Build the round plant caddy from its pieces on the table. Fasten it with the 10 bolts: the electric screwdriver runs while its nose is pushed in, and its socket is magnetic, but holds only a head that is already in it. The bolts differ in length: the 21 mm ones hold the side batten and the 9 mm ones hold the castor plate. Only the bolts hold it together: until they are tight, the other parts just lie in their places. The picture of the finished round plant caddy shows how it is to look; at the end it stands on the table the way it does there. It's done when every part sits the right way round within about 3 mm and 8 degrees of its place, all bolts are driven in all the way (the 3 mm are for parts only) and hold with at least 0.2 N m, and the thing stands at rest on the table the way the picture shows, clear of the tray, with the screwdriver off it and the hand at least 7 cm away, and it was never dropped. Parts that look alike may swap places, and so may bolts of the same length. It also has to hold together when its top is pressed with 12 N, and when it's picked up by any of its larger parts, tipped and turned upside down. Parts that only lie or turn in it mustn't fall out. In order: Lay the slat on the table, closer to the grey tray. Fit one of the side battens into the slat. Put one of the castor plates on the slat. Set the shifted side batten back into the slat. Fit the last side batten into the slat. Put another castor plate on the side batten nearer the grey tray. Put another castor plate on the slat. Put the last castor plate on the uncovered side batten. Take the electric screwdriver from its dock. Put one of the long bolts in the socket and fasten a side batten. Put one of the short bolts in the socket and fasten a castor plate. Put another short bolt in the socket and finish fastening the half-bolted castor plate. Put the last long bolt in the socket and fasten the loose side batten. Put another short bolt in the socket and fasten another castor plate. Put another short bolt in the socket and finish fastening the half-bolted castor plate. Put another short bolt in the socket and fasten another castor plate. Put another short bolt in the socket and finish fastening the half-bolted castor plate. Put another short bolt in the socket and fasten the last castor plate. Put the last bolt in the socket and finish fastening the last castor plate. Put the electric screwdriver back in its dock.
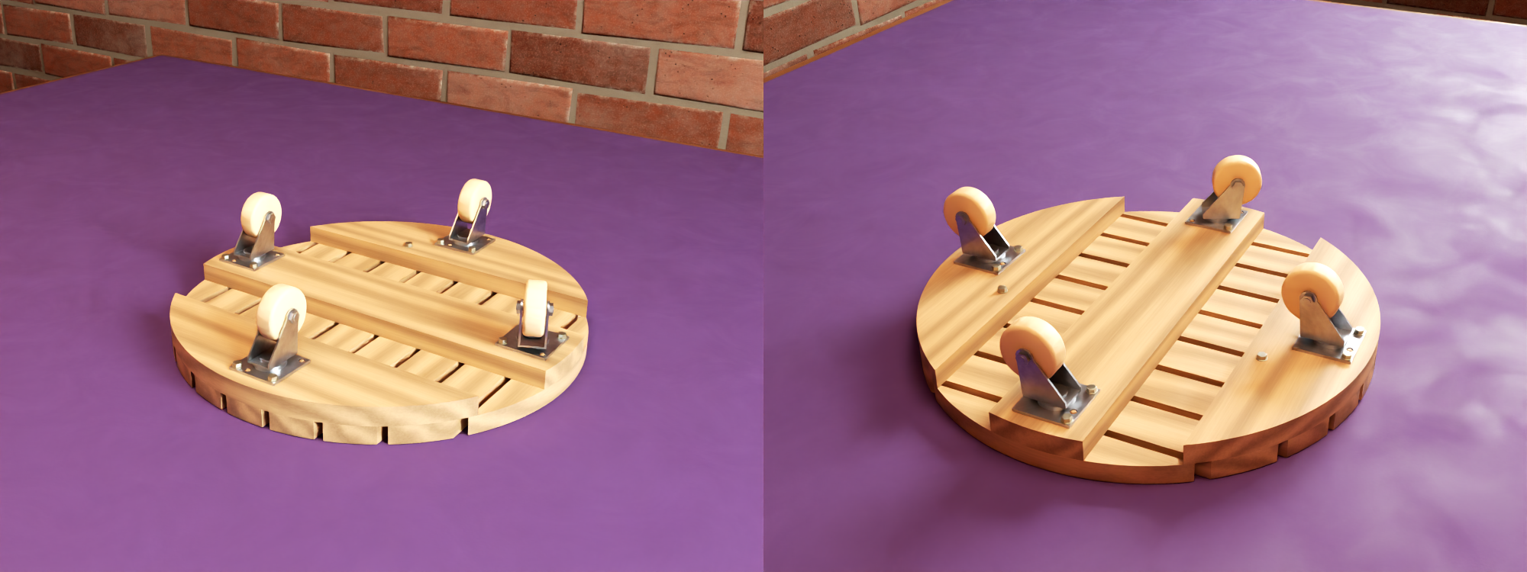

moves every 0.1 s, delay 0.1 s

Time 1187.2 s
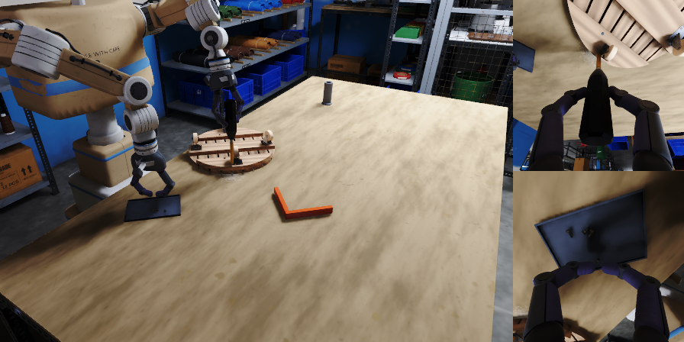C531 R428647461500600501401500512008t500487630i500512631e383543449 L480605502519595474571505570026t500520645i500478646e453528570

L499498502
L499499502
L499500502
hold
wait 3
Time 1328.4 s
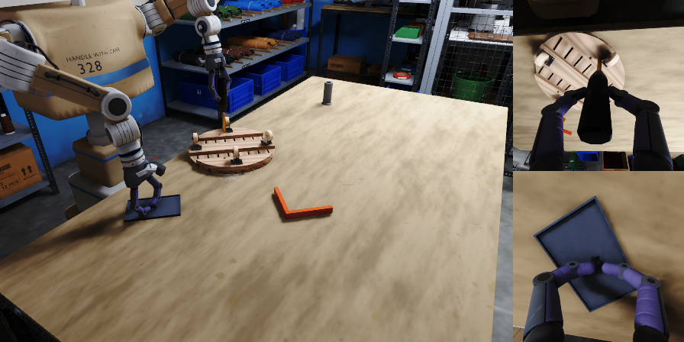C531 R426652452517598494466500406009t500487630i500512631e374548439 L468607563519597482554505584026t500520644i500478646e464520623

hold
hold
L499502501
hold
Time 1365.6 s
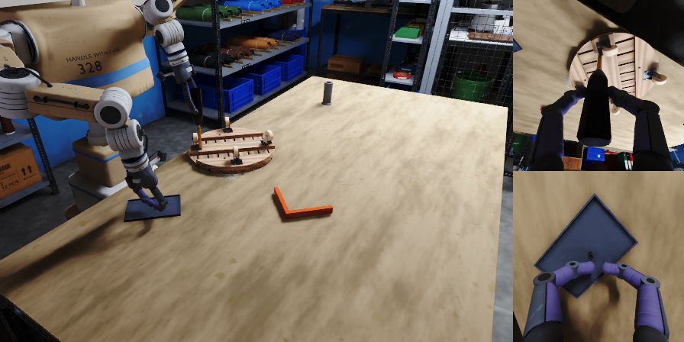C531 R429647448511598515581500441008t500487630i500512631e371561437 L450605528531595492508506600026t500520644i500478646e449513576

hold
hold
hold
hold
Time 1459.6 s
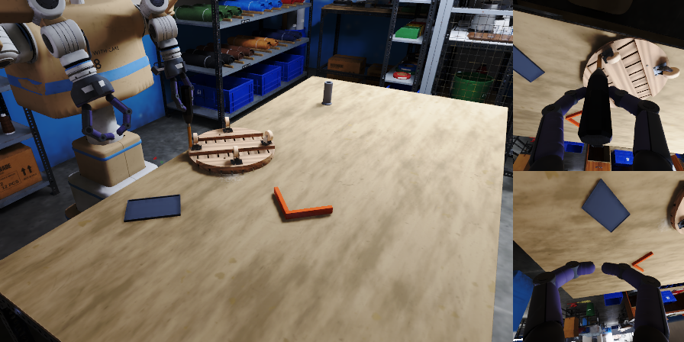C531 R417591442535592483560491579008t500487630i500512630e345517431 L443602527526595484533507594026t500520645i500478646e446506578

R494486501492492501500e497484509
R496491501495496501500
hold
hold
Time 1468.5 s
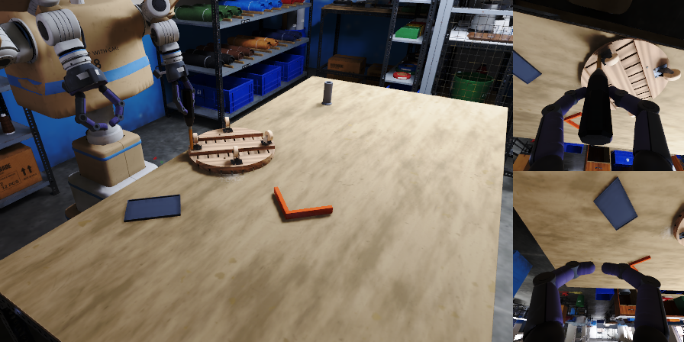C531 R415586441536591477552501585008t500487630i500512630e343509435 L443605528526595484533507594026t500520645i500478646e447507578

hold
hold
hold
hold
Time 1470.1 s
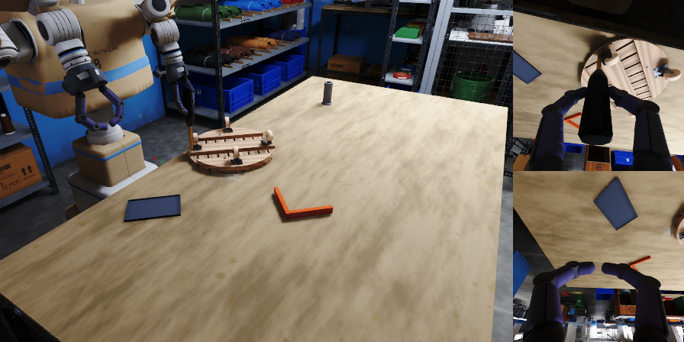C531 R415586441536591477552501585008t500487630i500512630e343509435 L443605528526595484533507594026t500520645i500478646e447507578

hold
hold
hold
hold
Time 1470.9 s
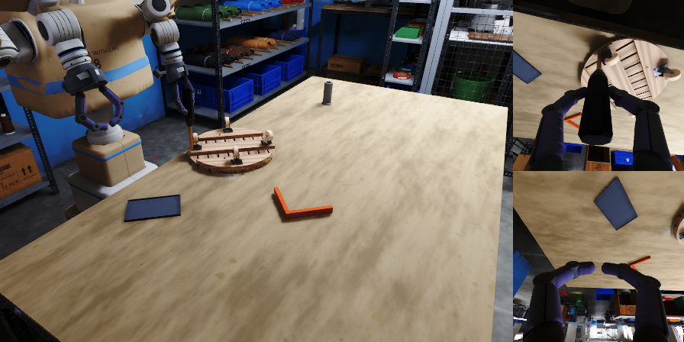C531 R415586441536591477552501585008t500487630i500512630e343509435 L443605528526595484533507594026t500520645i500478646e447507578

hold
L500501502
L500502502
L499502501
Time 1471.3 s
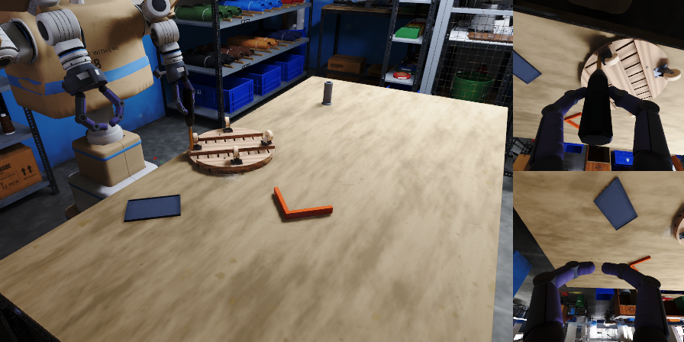C531 R415586441536591477552501585008t500487630i500512630e343509435 L444605528526595484533507594026t500520645i500478646e447508578

L499502501i500546471
hold
L500502502
hold
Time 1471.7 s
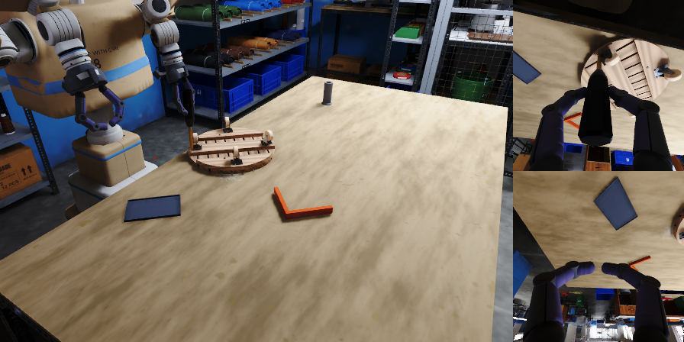C531 R415586441536591477552501585008t500487630i500512630e343509435 L443606528526595484533507594026t500520645i500478646e447508578

hold
hold
hold
Le511516498
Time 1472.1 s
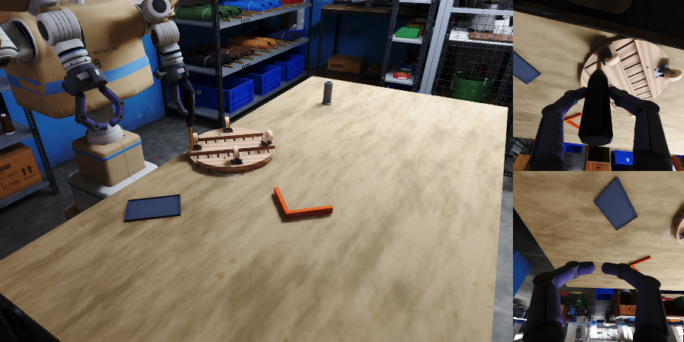C531 R415586441536591477552501585008t500487630i500512630e343509435 L444606528526595484533507594026t500520645i500478646e447508578

L499502502e511516498
hold
hold
hold
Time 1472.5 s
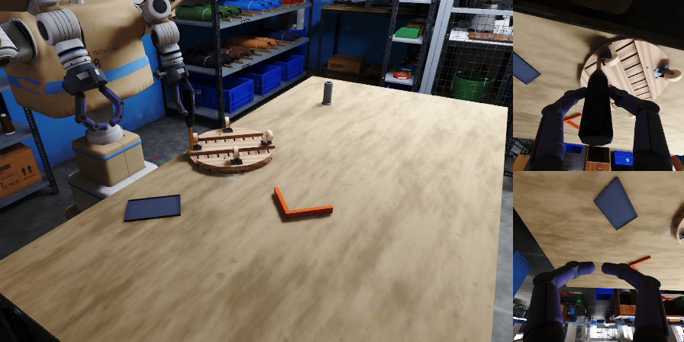C531 R415586441536591477552501585008t500487630i500512630e343509435 L444606528526595484533507594025t500520645i500478646e450511578

L499502501
L499502501500500500500
hold
hold
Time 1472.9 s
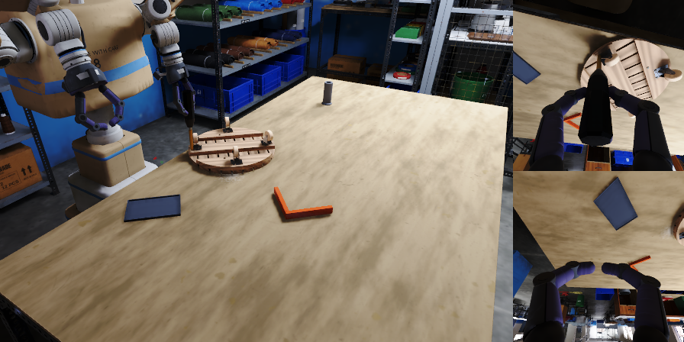C531 R415586441536591477552501585008t500487630i500512630e343509435 L444606528526595484533507594025t500520645i500478646e450511578

hold
L499502502
hold
hold
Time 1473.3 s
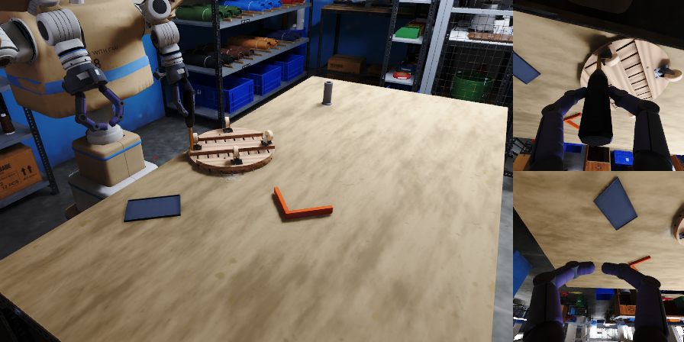C531 R415586441536591477552501585008t500487630i500512630e343509435 L444606528526595484533507594025t500520645i500478646e450511577

hold
L499502501
hold
L499502502
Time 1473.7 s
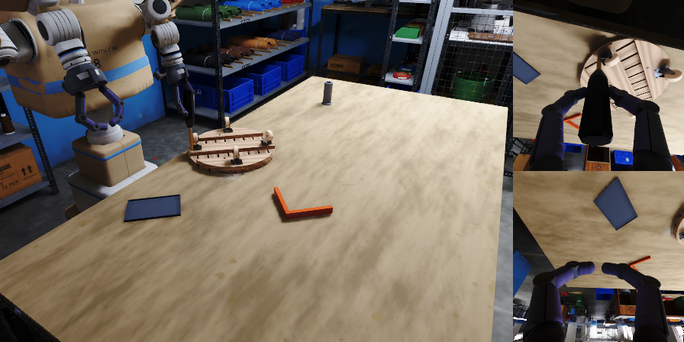C531 R415586441536591477552501585008t500487630i500512630e343509435 L444607528526595484533507594025t500520645i500478646e450512577

hold
hold
hold
hold
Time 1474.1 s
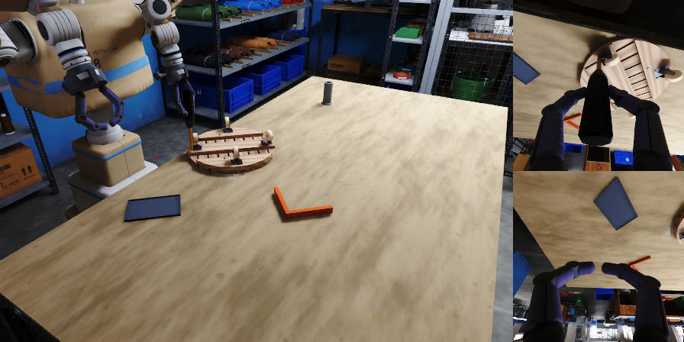C531 R415586441536591477552501585008t500487630i500512630e343509435 L444607528526595484533507594025t500520645i500478646e450512577

L499502502
hold
Lt500469485
L499502501
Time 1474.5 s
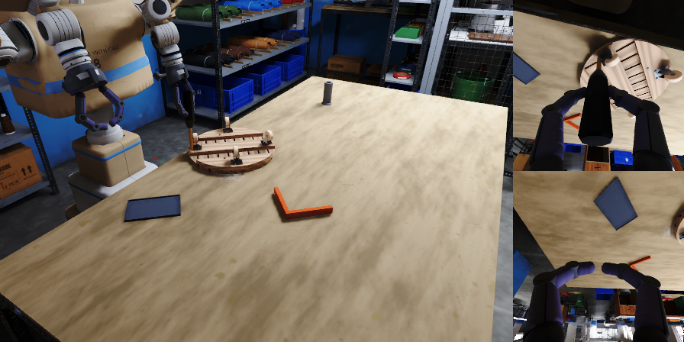C531 R415586441536591477552501585008t500487630i500512630e343509435 L444607528526595484532507594026t500520645i500478646e450512577

hold
hold
L499502502
hold
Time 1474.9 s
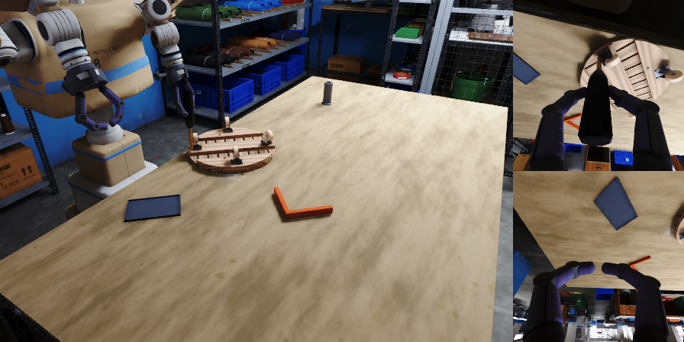C531 R415586441536591477552501585008t500487630i500512630e343509435 L443607528526595484533507594026t500520645i500478646e450512577

hold
hold
hold
hold
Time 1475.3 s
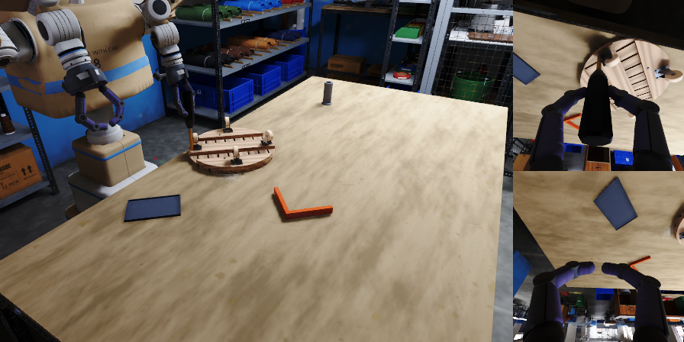C531 R415586441536591477552501585008t500487630i500512630e343509435 L443607528526595484533507594026t500520645i500478646e450512577

hold
hold
hold
hold
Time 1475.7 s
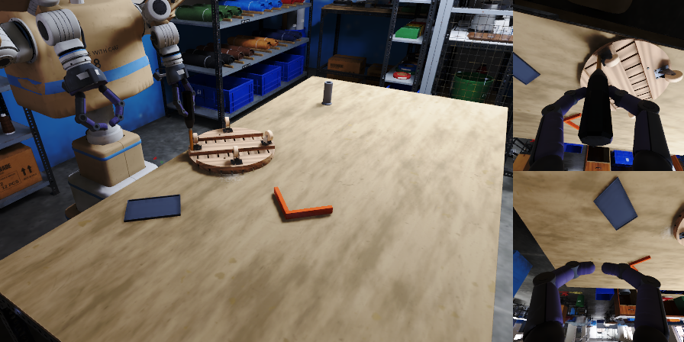C531 R415586441536591477552501585008t500487630i500512630e343509435 L443607528526595484533507594026t500520645i500478646e450512577

hold
hold
hold
hold
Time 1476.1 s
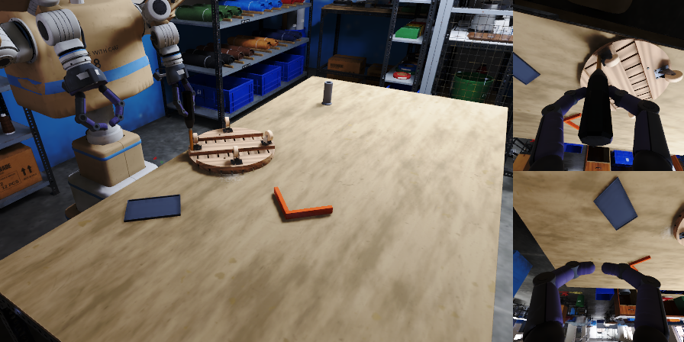C531 R415586441536591477552501585008t500487630i500512630e343509435 L443607528526595484533507594026t500520645i500478646e450512577

hold
hold
hold
hold
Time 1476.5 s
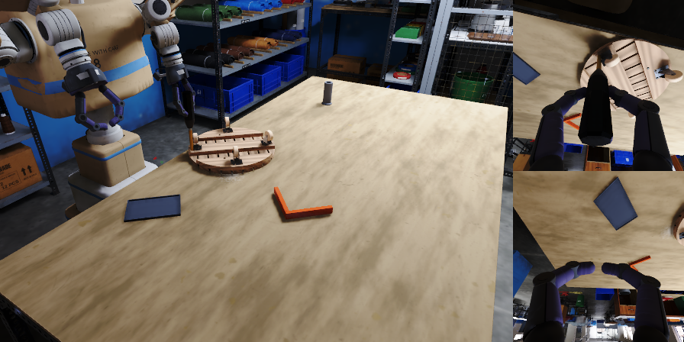C531 R415586441536591477552501585008t500487630i500512630e343509435 L443607528526595484533507594026t500520645i500478646e450512577

hold
hold
hold
L499500502
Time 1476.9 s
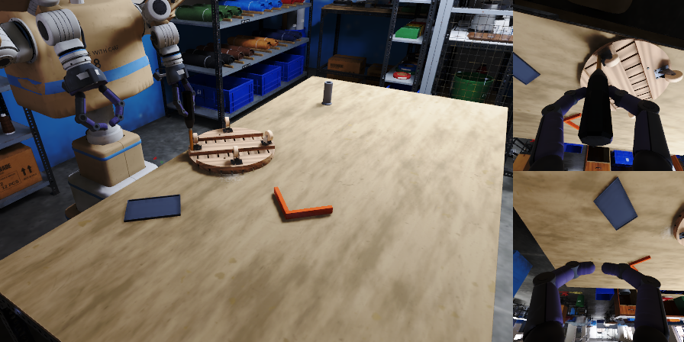C531 R415586441536591477552501585008t500487630i500512630e343509435 L443607528526595484533507594026t500520645i500478646e450512577

L499498502
L499497501
L499496501
L499495501t500469484
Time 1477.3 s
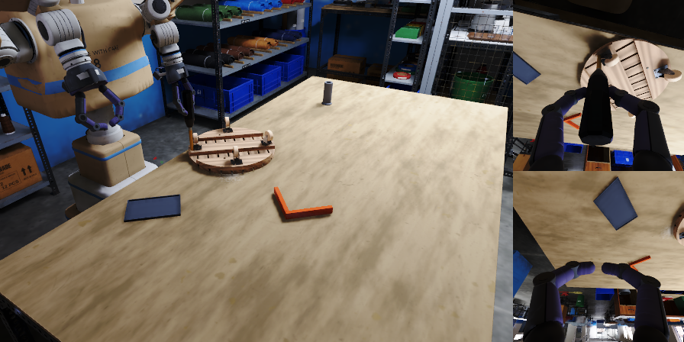C531 R415586441536591477552501585008t500487630i500512630e343509435 L443606528526595484533507594026t500521645i500478646e450511578

L500494502
L500491502
L499489502
L499487501
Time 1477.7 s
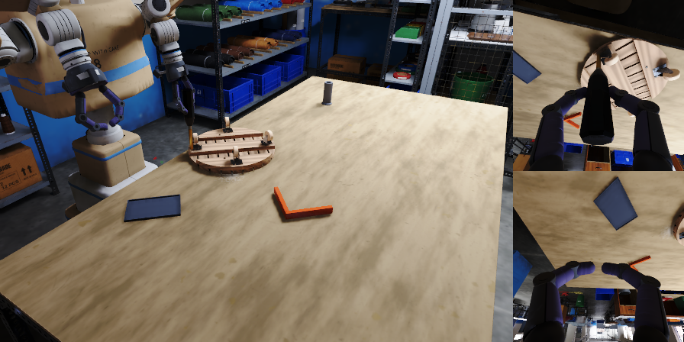C531 R415586441536591477552501585008t500487630i500512630e343509435 L443604528526595484533507594026t500521645i500479646e450510578

L499486501
L500485501
L500487501
L499492501
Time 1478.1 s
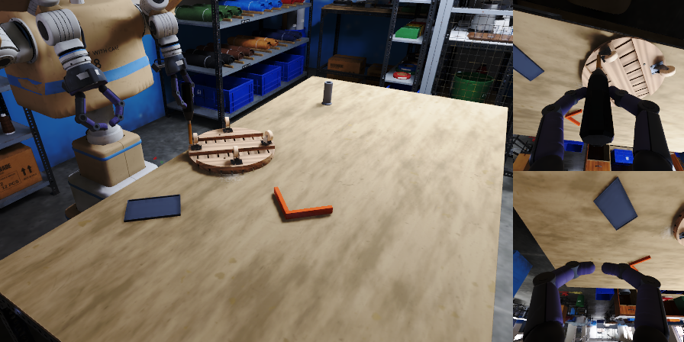C531 R415586441536591477552501585008t500487630i500512630e343509435 L443599528526595484533507594026t500521645i500479646e449507580

hold
hold
L500498502
hold
hold
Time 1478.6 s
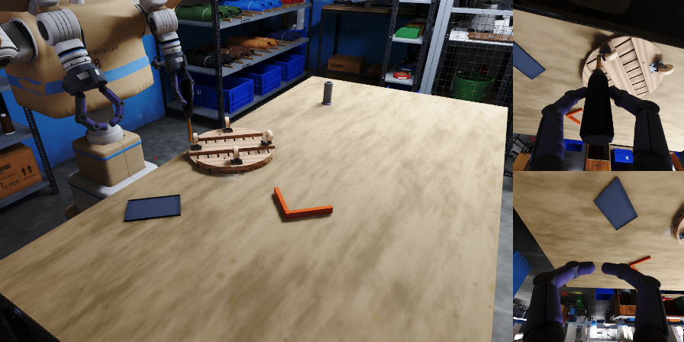C531 R415586441536591477552501585008t500487630i500512630e343509435 L443598528526595484533507594026t500521645i500479646e448507581

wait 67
Lt500468483
hold
hold
hold
hold
hold
hold
hold
hold
Li500545472
hold
hold
hold
hold
hold
hold
hold
hold
hold
hold
hold
hold
hold
hold
hold
hold
hold
hold
hold
hold
hold
hold
hold
hold
hold
hold
hold
hold
hold
hold
hold
hold
hold
hold
hold
hold
hold
hold
hold
hold
hold
hold
hold
hold
hold
hold
hold
hold
hold
hold
hold
hold
hold
hold
hold
hold
hold
hold
hold
hold
hold
hold
hold
L499496501
L499492501
L501487501
L504482501500501500500
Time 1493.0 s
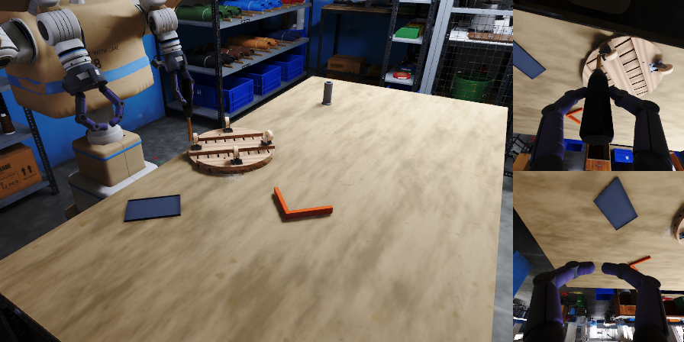C531 R415586441536591477552501585008t500487630i500512630e343509435 L443596528526595484533507594026t500521645i500478646e448506581

L510479500500503500500
L517477499500505500500
L527480501500506500500
L536484503500508500500e506498517
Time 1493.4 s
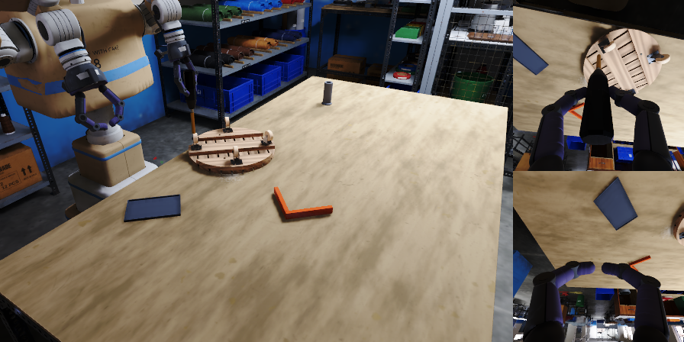C531 R415586441536591477552501585008t500487630i500512630e343509435 L448589527525595483537507593026t500521645i500478646e448503586

L543488507500510500500
L547490510500512499500
L547492514500513499500
L546494516500513499500
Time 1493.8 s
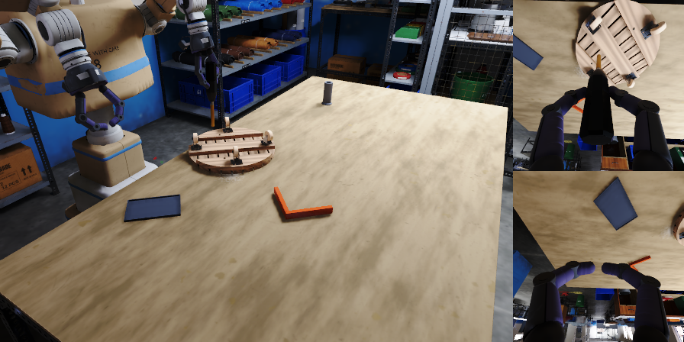C531 R415586441536591477552501585008t500487630i500512630e343509435 L466584529522595480550507586026t500521645i500479646e452503594

L545495517500513499500
L545495517500513499500e506504510
L544494516500513499500
L543493514500512498500
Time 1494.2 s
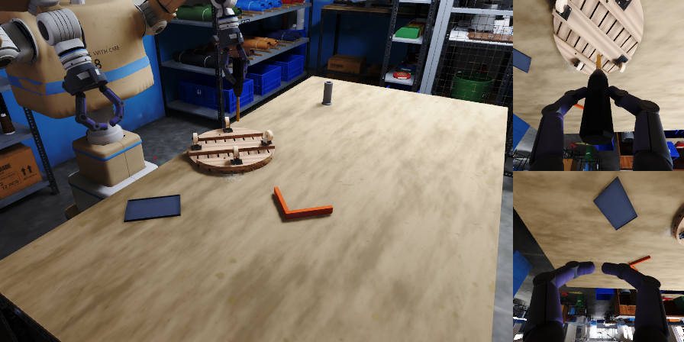C531 R415586441536591477552501585008t500487630i500512630e343509435 L487582536517596476566507575026t500521645i500479646e456505602

L538493512500511498500e509514494
L531494509500509499500
L521496506500506499500
L513496503500504498500
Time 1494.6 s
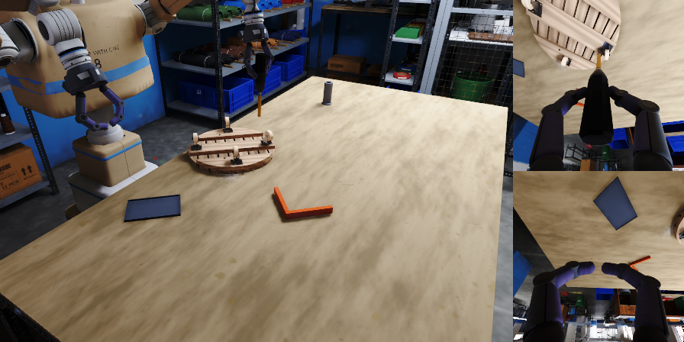C531 R415586441536591477552501585008t500487630i500512630e343509435 L503580541513595473578507563026t500521645i500479646e459510601

L506496501
hold
hold
hold
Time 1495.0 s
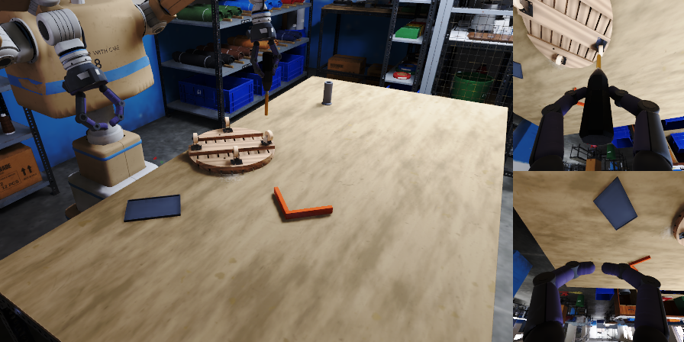C531 R415586441536591477552501585008t500487630i500512630e343509435 L507580542514595473580506560026t500521645i500479646e459510599

hold
hold
B500502500
B500508500
B500516500
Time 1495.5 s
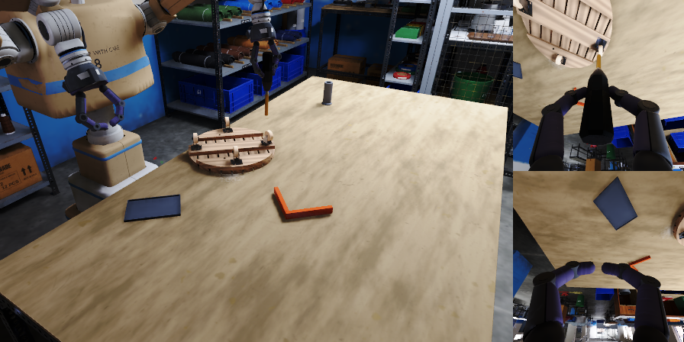C531 R415586442536591477552501585008t500487630i500512630e343509435 L508580542514595473580505560026t500521645i500479646e459510599

L500499504 B500524500
B500531500
B500538500
B500544500
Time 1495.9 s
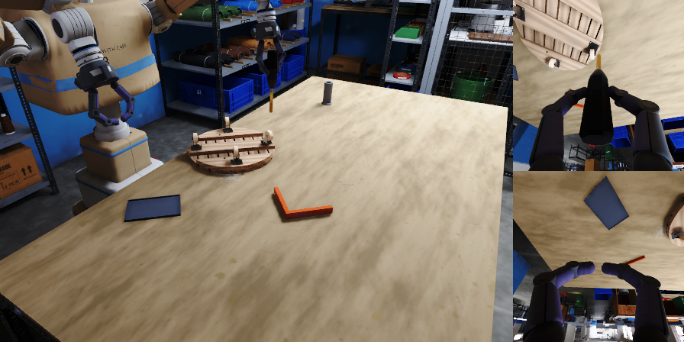C531 R420586450536591477552501586008t500487630i500512630e349509444 L513580550514595473580505560026t500521645i500479646e464510608

B500550499
B500555499
B500559500
B500563500
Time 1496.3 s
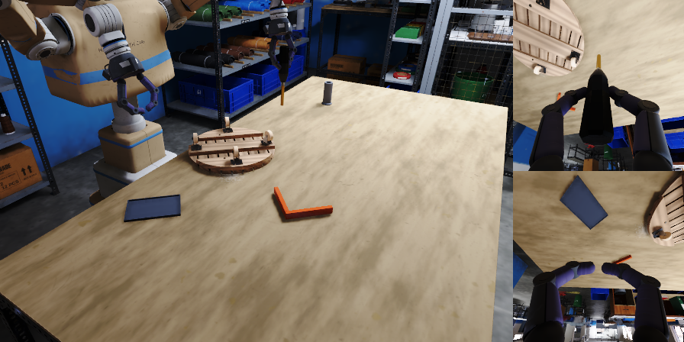C531 R431586468536591477552501585008t500487630i500512630e359509463 L524580568514595473580505560026t500521645i500479646e475510626

B500567500
B500569500
B500570500
B500570500
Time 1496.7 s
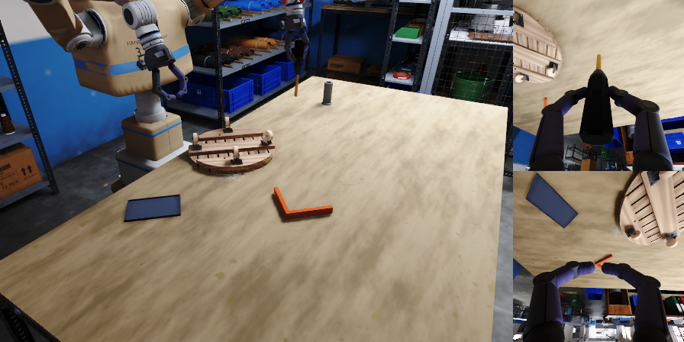C531 R447586493536591477552501585008t500487630i500512630e375509487 L539580593514595473580505560026t500521645i500479646e491510651

B500569499
B500570499
B500568500
B500565500
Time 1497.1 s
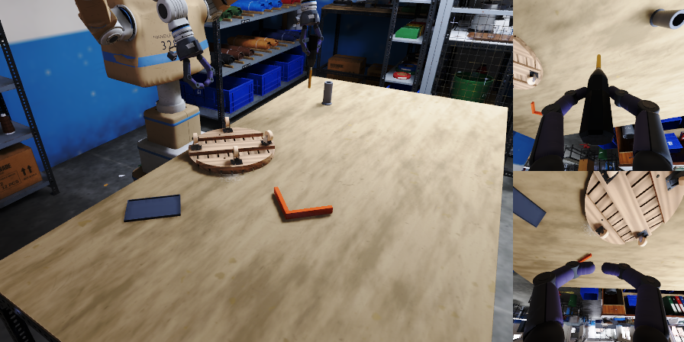C531 R462586519536591477552501585008t500487630i500512630e390509513 L555580619514595473580505560026t500521645i500479646e507510677

B500561500
B500555500
B500550500
L496497499500500500500 B500546500
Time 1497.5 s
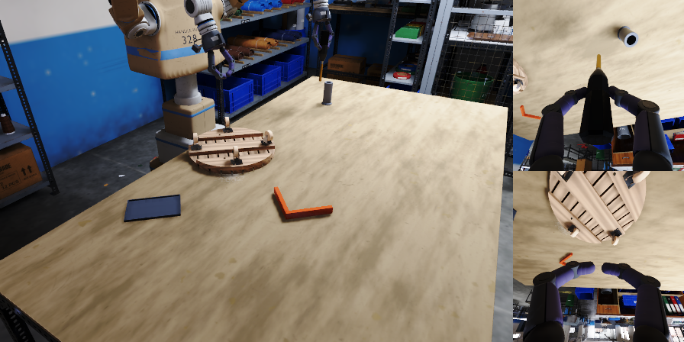C531 R477586543535591477552502585008t500487630i500512630e404509536 L570580643514595473580506560026t500521645i500479646e521510700

L498498501 B500538500
B501532499
B500525499
B500517500
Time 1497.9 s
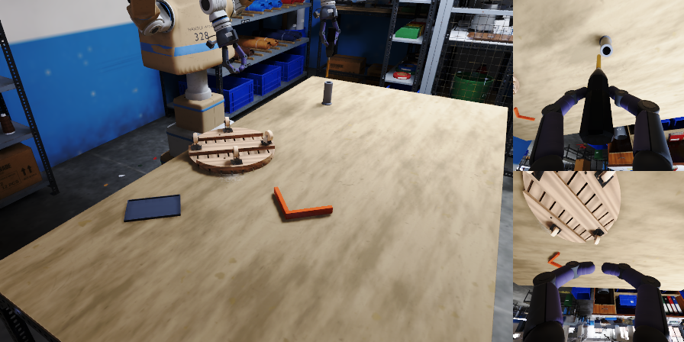C531 R486586558535591477552501585008t500487630i500512630e413509551 L579580657513595472580506559026t500521645i500479646e530510714

B500509500
hold
hold
hold
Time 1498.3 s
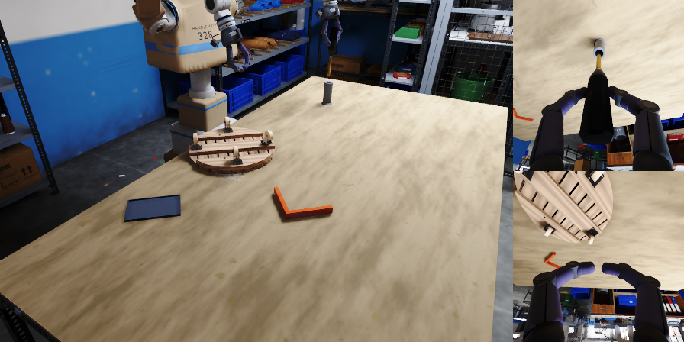C531 R488586561536591477552501585008t500487630i500512630e416509555 L581580661513595473580506559026t500521645i500479646e533510718

L499498502
hold
hold
hold
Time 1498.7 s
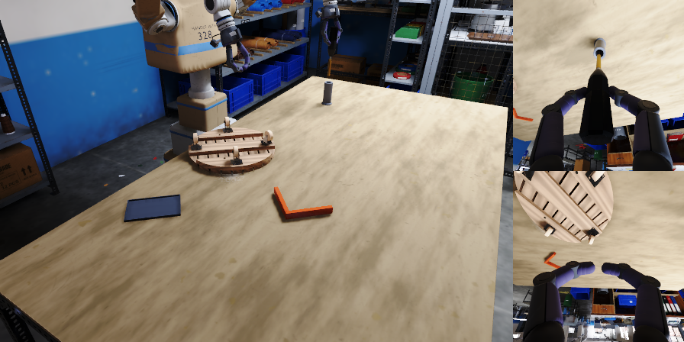C531 R488586561536591477552501585008t500487630i500512630e416509555 L581580661513595473580506559026t500521645i500479646e533510718

hold
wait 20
L499499501
L499501501500501500500
L499505501500502499500
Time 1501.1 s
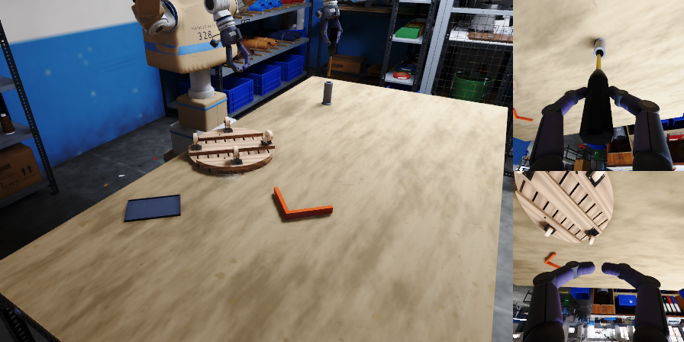C531 R488586561536591477552501585008t500487630i500512630e416509555 L581580661513595473580506559026t500521645i500479646e533510718

L499508500500502499500e506511498
L499512500500502500500
L499517500500502500500
L499523500
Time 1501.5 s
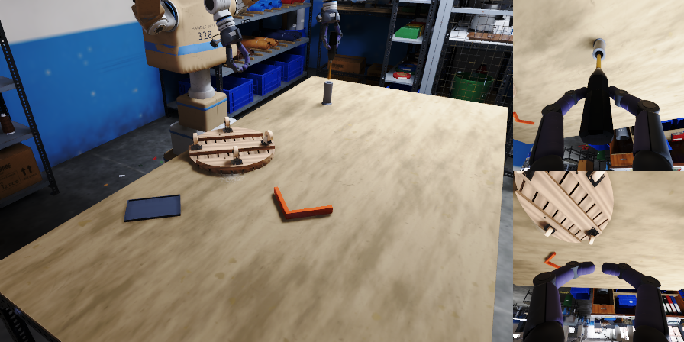C531 R488586561536591477552501585008t500487630i500512630e416509555 L581586660513595473582505557026t500521645i500479646e535514719

L499526500500501499500
L499527500
L498526501
L498525501
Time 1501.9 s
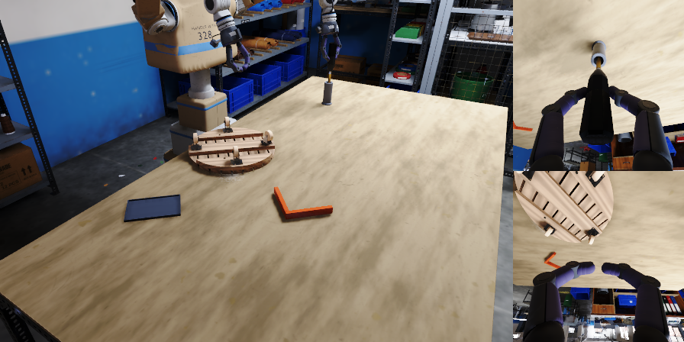C531 R488586561536591477552501585008t500487630i500512630e416509555 L581598660513595473583504555026t500521645i500479646e538520720

L499521501499500500500
L499515501
L499511501
L499507501
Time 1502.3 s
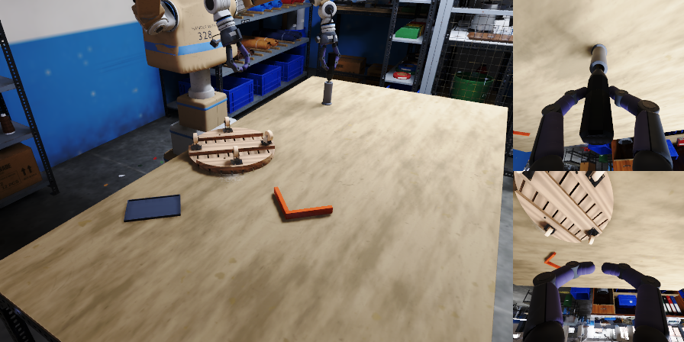C531 R488586561536591477552501585008t500487630i500512630e416509555 L581608660513595472583505555026t500521645i500479646e540526721

L499503501
L498502501
hold
hold
